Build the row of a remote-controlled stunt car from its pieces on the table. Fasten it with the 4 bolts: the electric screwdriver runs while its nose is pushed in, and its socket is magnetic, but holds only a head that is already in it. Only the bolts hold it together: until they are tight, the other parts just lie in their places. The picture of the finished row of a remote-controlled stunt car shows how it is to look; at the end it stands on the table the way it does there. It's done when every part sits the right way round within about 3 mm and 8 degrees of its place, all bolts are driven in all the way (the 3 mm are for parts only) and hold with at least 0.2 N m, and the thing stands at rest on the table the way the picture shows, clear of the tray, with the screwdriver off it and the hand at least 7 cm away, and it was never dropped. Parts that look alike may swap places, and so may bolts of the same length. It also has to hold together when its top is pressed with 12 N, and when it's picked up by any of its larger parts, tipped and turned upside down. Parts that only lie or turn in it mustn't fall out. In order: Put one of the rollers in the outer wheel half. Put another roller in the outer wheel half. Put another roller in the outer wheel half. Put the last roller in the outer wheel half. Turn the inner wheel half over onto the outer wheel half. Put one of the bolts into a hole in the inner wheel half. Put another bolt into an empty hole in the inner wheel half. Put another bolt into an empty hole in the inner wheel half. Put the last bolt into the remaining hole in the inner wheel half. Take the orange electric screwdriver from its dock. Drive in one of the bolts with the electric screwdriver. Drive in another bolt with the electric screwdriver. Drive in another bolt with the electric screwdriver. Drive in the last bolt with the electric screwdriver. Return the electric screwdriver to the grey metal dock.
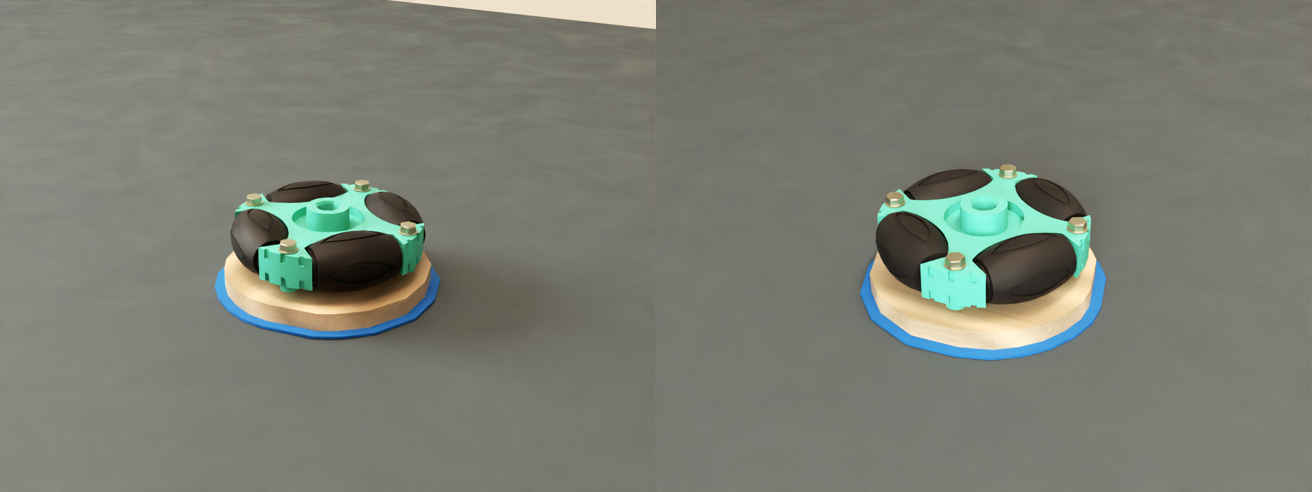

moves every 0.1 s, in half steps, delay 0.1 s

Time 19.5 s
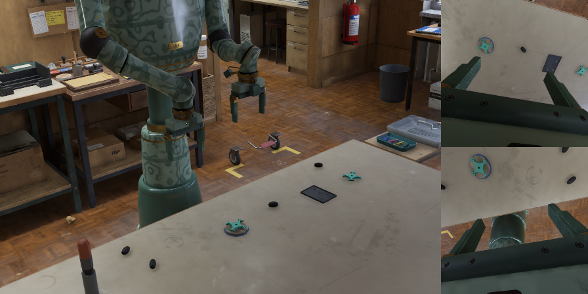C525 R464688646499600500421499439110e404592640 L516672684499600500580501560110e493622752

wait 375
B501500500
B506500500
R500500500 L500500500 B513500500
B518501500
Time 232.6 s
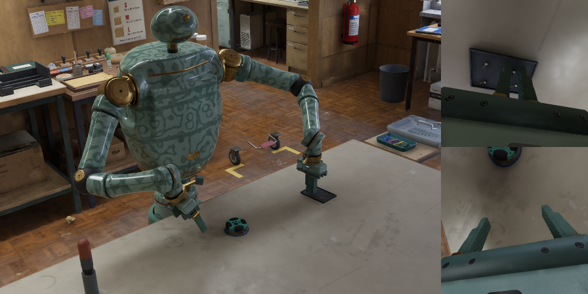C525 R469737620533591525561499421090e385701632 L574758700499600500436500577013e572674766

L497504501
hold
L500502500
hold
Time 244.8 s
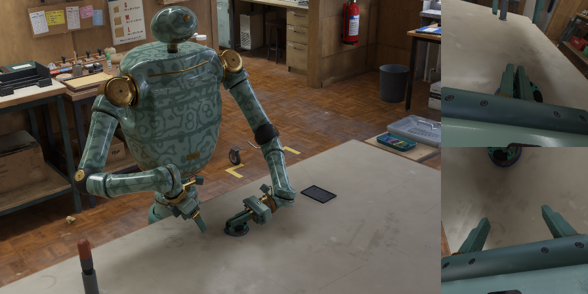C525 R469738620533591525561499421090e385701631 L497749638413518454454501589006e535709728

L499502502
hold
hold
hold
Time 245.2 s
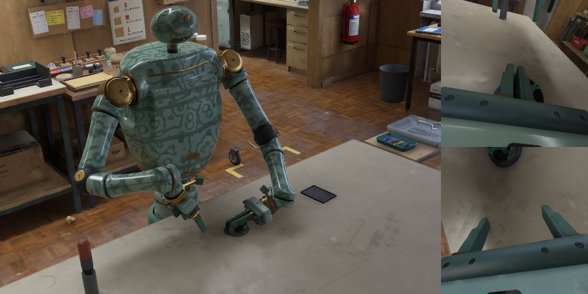C525 R469738620533591525561499421090e385701631 L497750638413518454454501589006e534709727

hold
hold
hold
hold
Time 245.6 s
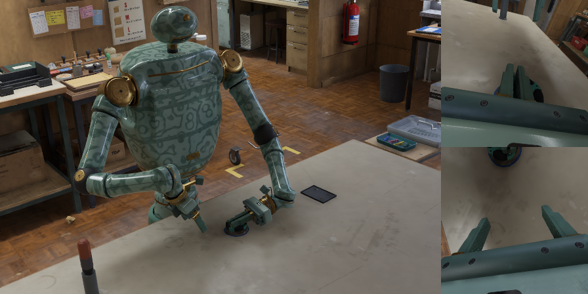C525 R469738620533591525561499421090e385701631 L497750638413518454454501589006e535709727

hold
hold
hold
hold
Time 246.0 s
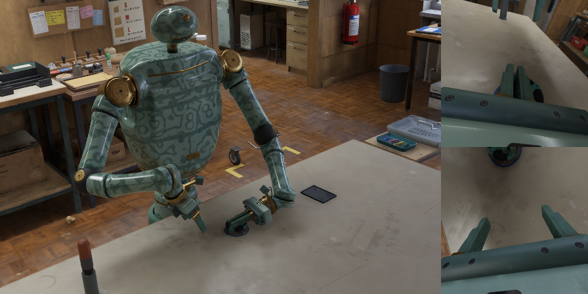C525 R469738620533591525561499421090e385701631 L497750638413518454454501589006e534709727

hold
hold
hold
hold
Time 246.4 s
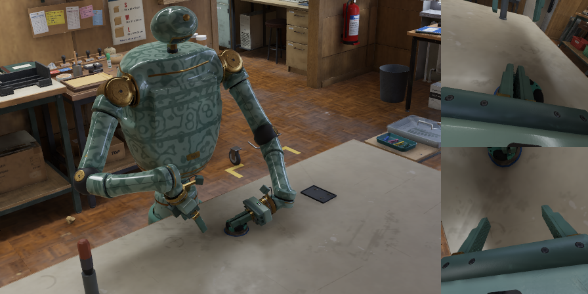C525 R469738620533591525561499421090e385701631 L497750638413518454454501589006e534709727

hold
hold
hold
hold
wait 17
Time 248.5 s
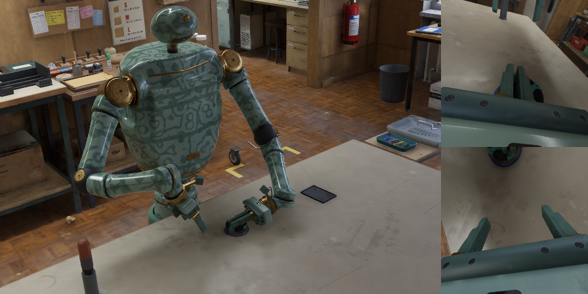C525 R469738620533591525561499421090e385701631 L497750638413518454454501589006e534709727

hold
hold
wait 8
L500500500500500500510
hold
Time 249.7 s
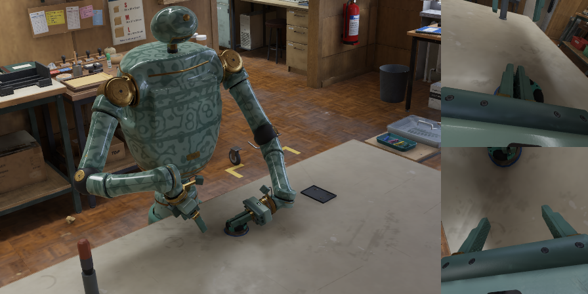C525 R469738620533591525561499421090e385701631 L497750638413518454454501589006e534709727

hold
hold
hold
L499496502
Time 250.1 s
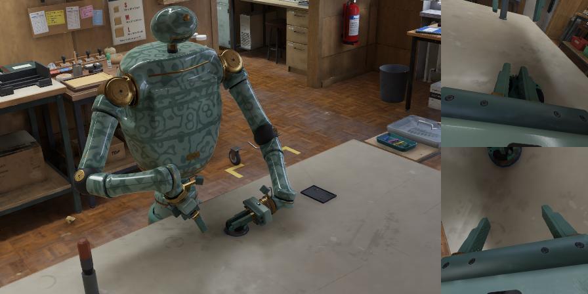C525 R469738620533591525561499421090e385701631 L497750638413518454454501589016e534709727

L500490500
L507480504
L515470510499500497497
L531470523499502490507
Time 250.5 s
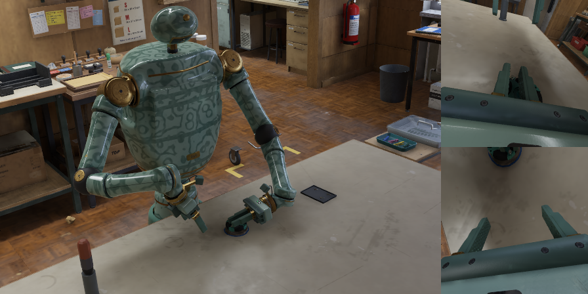C525 R469738620533591525561499421090e385701631 L498748638413518454454501589016e536709729

L550476533499502483500
L567486544500504471500
L580496553502508461500
L589504557501510455500
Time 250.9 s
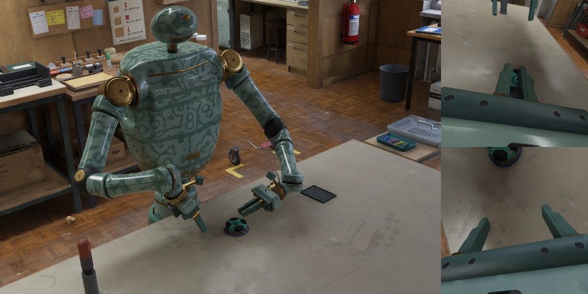C525 R469738620533591525561499421090e385701632 L508743645416531455455507589013e547706738

L594508557502512453500
L598508558505514453500
L598510558505514453500
L598508562507516454500
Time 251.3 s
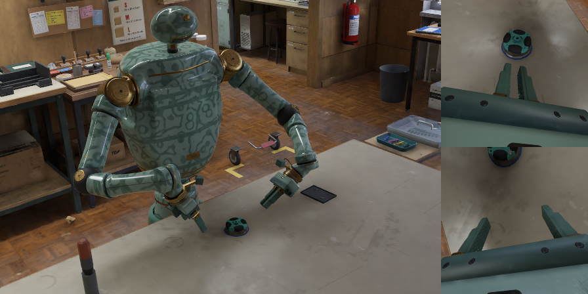C525 R469738620533591525561499421090e385701632 L529745657429559463468519593013e559696748

L596506569508518455500
L596504569508518455500
L594504565511520454500
L594504565513520456500
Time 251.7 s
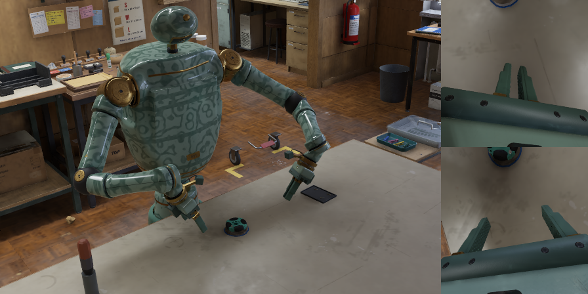C525 R469738620533591525561499421090e385701632 L552747674453585475490523597013e568684758

L601504565513520456500
L603504566515522459500
L601504565517522461500
L587512557514518464500
